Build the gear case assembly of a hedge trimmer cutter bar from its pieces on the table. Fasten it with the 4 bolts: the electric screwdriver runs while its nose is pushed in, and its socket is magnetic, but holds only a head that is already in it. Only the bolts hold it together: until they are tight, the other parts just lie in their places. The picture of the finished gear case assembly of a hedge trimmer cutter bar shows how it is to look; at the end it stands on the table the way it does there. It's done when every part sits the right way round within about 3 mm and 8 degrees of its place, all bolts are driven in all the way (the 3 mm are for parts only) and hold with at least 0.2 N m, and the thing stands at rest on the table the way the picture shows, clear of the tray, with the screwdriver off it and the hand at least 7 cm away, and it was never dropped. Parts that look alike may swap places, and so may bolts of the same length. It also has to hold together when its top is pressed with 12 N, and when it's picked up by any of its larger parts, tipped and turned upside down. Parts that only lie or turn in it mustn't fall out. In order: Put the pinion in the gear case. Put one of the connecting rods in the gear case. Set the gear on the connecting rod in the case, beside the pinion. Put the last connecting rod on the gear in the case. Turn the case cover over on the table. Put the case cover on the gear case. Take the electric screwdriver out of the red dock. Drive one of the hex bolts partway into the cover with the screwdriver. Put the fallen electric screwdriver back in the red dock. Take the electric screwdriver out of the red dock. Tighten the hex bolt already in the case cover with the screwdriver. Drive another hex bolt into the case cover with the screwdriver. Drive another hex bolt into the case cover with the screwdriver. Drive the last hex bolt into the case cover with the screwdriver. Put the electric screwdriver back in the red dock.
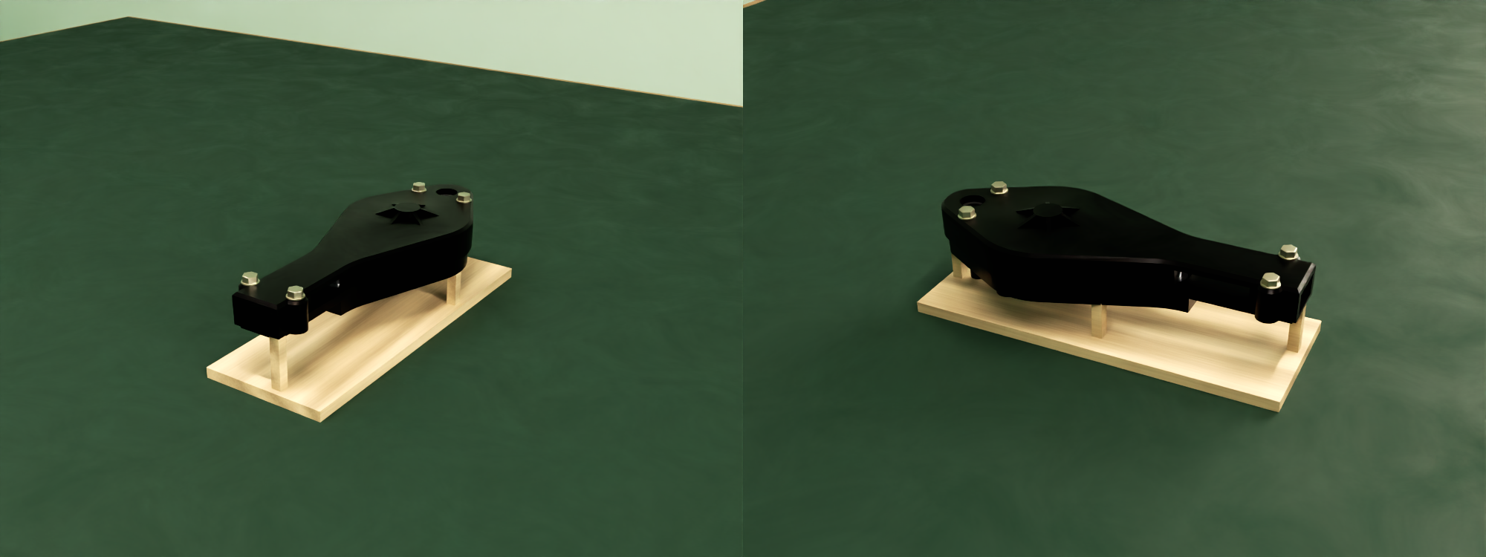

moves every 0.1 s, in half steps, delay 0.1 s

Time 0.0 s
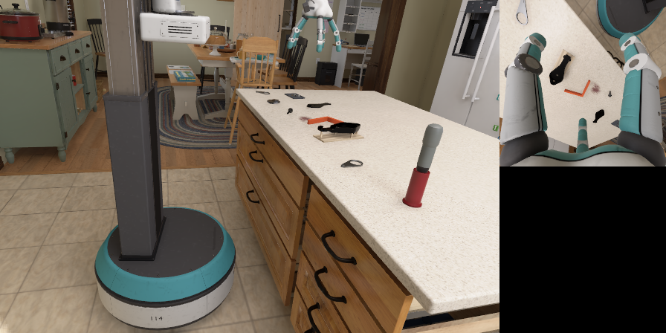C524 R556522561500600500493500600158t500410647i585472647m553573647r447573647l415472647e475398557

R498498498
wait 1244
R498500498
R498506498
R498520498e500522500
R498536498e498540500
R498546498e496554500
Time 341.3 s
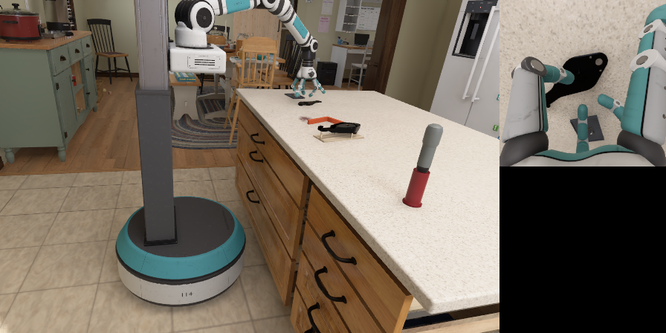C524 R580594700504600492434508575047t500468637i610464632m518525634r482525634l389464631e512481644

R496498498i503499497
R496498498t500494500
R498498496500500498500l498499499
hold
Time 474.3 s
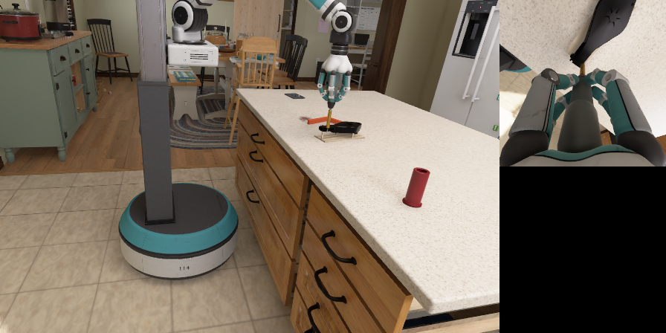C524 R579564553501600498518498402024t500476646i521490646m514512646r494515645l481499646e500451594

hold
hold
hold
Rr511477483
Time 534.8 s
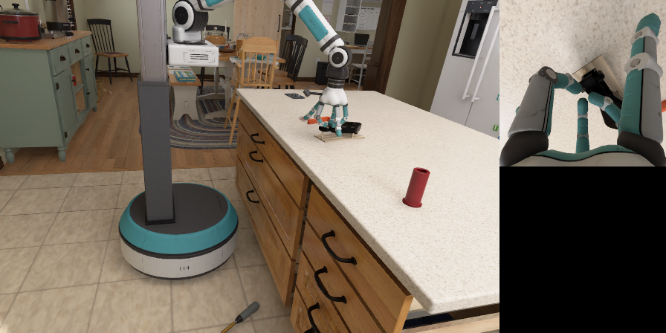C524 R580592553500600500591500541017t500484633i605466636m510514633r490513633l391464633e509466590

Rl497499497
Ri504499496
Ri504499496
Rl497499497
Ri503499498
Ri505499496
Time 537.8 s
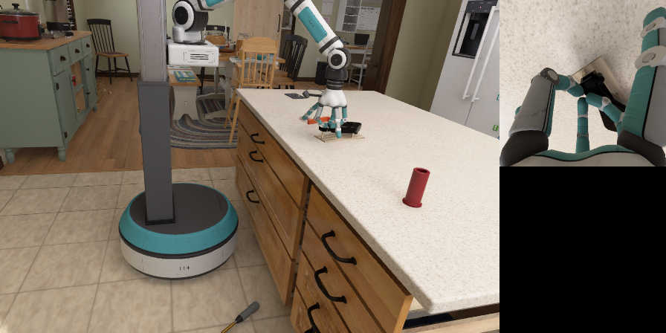C524 R580593553501600500591499542008t500489630i607465634m507510630r493510630l395466636e509466590

Rt500501500i494502504m499498500l506502504
Ri494502504l507502504
Rt500501500i494502504r501499500l504501503
Rt500496503i512496491m501503502r498503503l489496492
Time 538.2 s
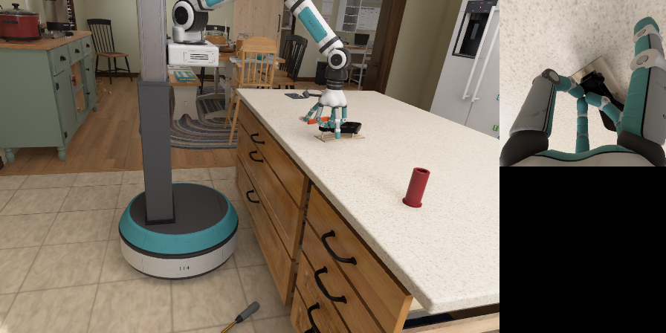C524 R580593553501600500591499542006t500490629i600467639m507509630r493508630l403469641e509466590

Ri514496489
R498498500i512496490m501503502l490497492
R498500498i505499495
Ri504499496l496499496
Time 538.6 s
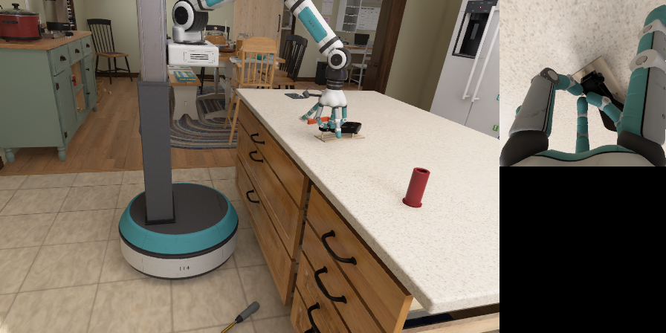C524 R580593553501600500591499542012t500486632i609464632m508511632r491511632l392465634e509467590

Ri504499496
Rl494498494
Rt500499501l495498495
hold
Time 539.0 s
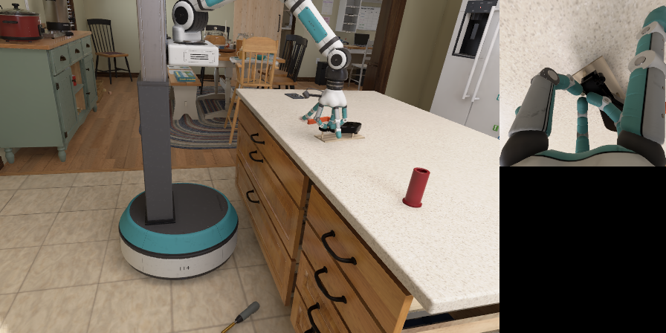C524 R580593553501600500591499542011t500486632i609465633m508511632r492511633l391465633e509467590

Rt500501501m500499501r501499500
Rt500501500i503499497m500499500r501499499
Rt500503498i501499499m498498498r502497498l498499498
Rt500505497i498501502m497496497r503496497l502501502
Ri495501504l505502504
Rt500503498i494502505r503497498l506502505
Rt500497503i504499496m501502502r500502502l495498496
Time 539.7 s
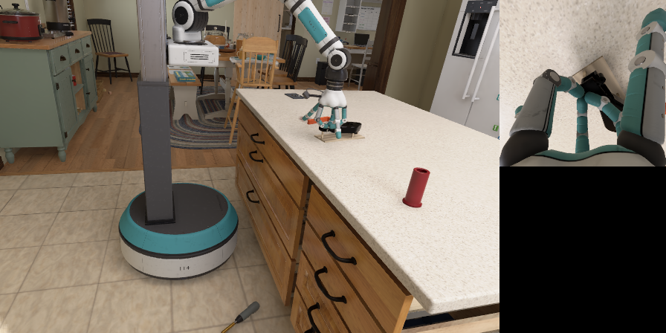C524 R580594553501600500591499542004t500491630i606466635m506508630r493507630l394466636e509467589

Rt500496503i506498495m501503503r499503502
Rt500496504i505498496r498504503l492497493
Rt500498502i504499496l496499496
Ri504499496m501501501r500501500l496499496
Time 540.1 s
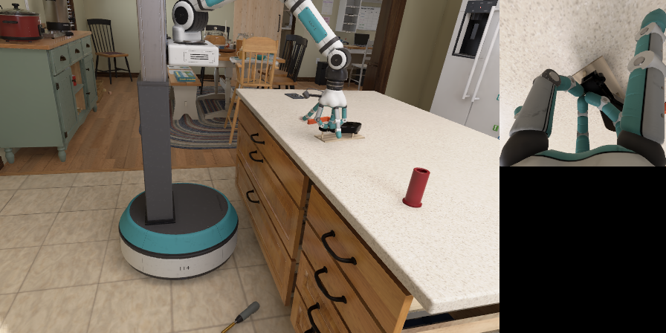C524 R580593553501600500591499542008t500488632i609464633m507510632r493510633l390464632e509467590

Rl498500498
Rm501501501
Rt500498501r500499500
R498502502
Rm501501501
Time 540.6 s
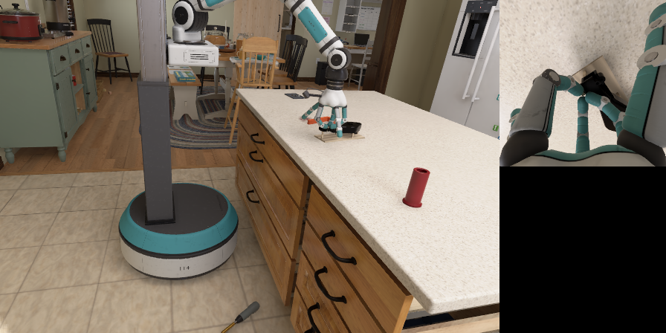C524 R580593553501600500591499542009t500488632i612464629m507510632r492510633l387464629e509467590

hold
Rt500499502
hold
Rm502502502
hold
Rt500498502
hold
hold
hold
hold
hold
Rm501502502
hold
Rt500498503
hold
hold
hold
Rm501501502
hold
hold
hold
hold
hold
Rt500497502
hold
hold
Rm501502501
Rt500498501
hold
hold
Rt500498502
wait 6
Rt500499502
hold
Rm500502502
Rt500500501m500501501
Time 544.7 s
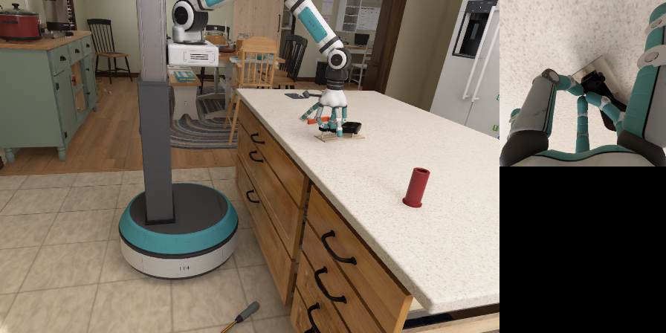C524 R580593553501600500591499542009t500488633i612464629m507510633r492510633l387464629e509467590

Rt500502499i499500501m499498499r502498499l501500501
Rt500504497i495501504m497497497r503496497l506501505
R496502500t500505496i494502505m497496496r503496496l506502505
Ri494502505l506502505
Ri494502505m498497499l506502505
Rt500503498i494502505l506502505
